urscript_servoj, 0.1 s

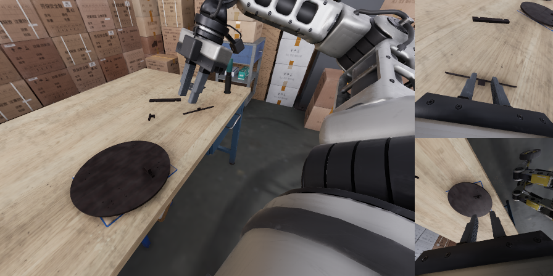R joints 140 76 -116 112 -60 87 127, 383 -289 294, 17 35 -92, -98 3 -17, 27. L joints 83 76 -122 50 -8 67 -110, 443 534 44, 49 -60 -64, -78 -63 0, 32. Torso joints 339. Base. Head -46 40. Camera 99 -61 462, 53 -55 -64, -72 -70 0
servoj([2.4465, 1.3272, -2.0251, 1.9492, -1.0528, 1.5102, 2.2194]) # right
rq_move(192) # right
servoj([1.4544, 1.3317, -2.1237, 0.8792, -0.1418, 1.1633, -1.9202]) # left
rq_move(180) # left
set_torso([0.339])
set_base([0.000, 0.000, 0.0000])
set_head([-0.8004, 0.6966])

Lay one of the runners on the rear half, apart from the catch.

servoj([1.3777, 1.2842, -2.1118, 0.8025, -0.0723, 1.1983, -1.9685]) # left
set_base([0.000, 0.000, -0.0001])
